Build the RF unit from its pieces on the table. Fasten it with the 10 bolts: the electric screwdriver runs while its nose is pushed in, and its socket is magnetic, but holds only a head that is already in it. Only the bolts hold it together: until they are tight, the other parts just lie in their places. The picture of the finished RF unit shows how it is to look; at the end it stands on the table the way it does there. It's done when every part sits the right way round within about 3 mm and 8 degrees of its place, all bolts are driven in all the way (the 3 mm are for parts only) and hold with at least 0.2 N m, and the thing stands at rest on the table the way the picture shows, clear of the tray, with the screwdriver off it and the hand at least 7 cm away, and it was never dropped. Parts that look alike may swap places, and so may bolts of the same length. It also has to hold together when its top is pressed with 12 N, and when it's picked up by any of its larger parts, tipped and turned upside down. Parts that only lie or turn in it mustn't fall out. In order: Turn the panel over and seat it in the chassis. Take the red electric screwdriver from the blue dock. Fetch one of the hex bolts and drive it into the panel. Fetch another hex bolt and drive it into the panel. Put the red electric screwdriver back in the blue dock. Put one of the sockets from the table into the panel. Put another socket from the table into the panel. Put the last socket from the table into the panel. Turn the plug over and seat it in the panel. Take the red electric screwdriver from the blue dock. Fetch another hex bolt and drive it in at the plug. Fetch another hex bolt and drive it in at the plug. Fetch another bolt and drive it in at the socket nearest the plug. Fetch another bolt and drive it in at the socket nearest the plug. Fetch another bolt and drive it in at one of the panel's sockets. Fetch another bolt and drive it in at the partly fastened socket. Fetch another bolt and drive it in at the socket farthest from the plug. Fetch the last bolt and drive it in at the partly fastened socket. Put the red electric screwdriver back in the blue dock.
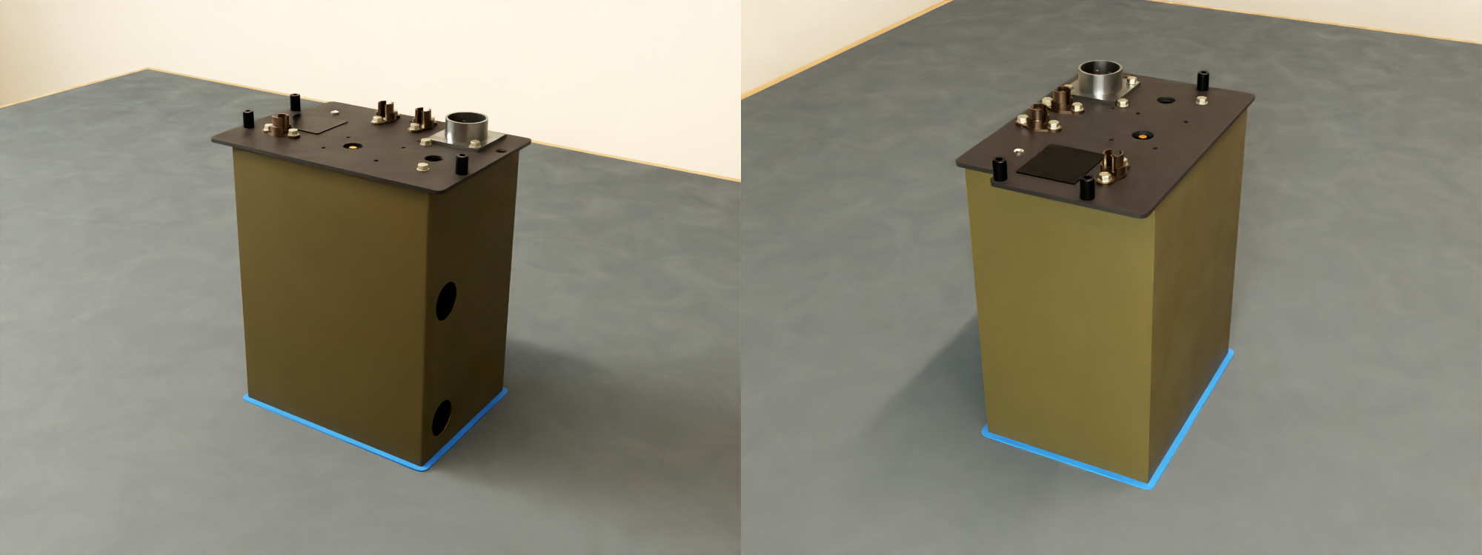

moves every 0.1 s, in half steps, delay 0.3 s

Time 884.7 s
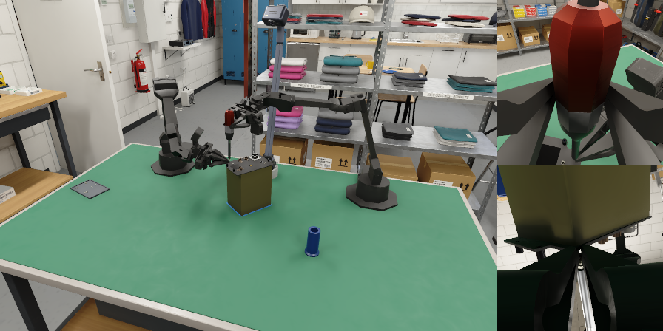C527 R483640531596516478523495597001 L482604527431532435430493571033

L506454495
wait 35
L509452495
L510450496
L513446499
L514444498
L516442499
L514442498
L514444498
L516450496
L516454496
hold
hold
hold
hold
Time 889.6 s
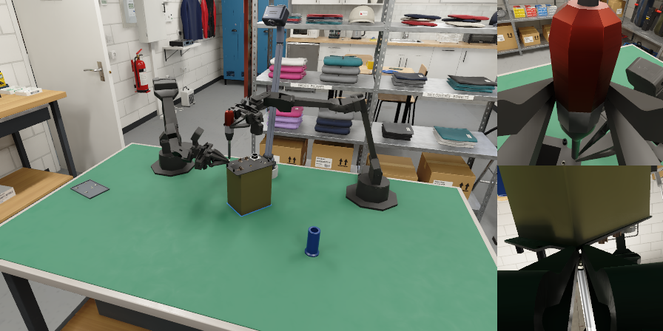C527 R483640531596516478524495597001 L482604527431532435430493571033

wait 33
L516460499
L513470502
L513480502
L511488500
L511496498
L510500496
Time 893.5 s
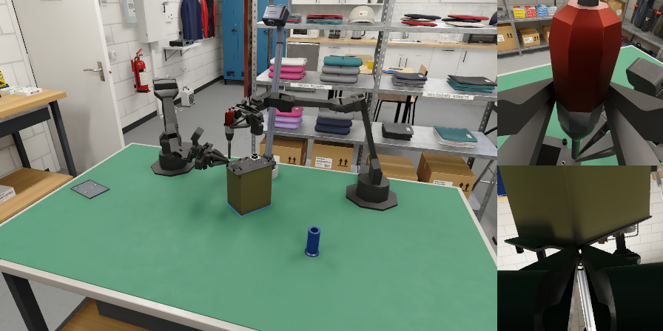C527 R483640531596516478523495597001 L482604527431532435430492571033

L509502495
L507504496
L506506495
L506508495
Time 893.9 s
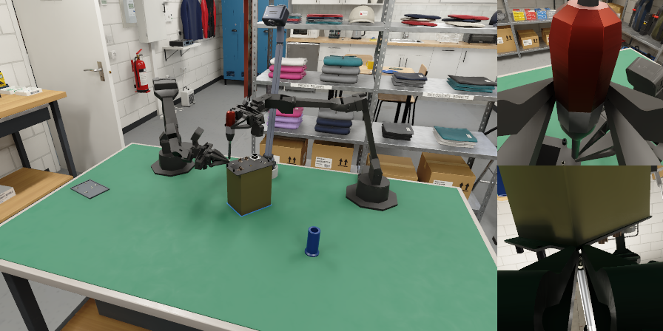C527 R483640531596516478524495597001 L483605527430530435430491571033

L506508495
L506510495
L503502494
L499490493
